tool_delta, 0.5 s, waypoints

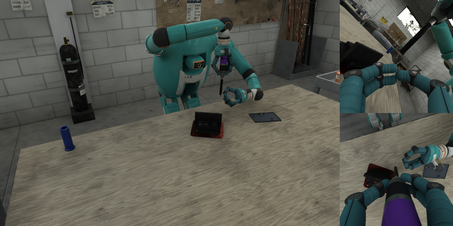R 259 393 1170, 2 100 4, 98 -3 21, 21, tips 0 -20 145, 12 16 146, -12 20 145. L 288 547 1194, -92 -12 -37, -19 -69 70, 0, tips 0 7 129, 12 -7 130, -12 -6 130. Base. Camera 664, -1 47 88, 100 3 0

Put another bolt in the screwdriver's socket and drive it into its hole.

R421452527500500500485t500528487i500480491m500474488 L506490452524486450506t500505501i500495501m500495501 B500500500
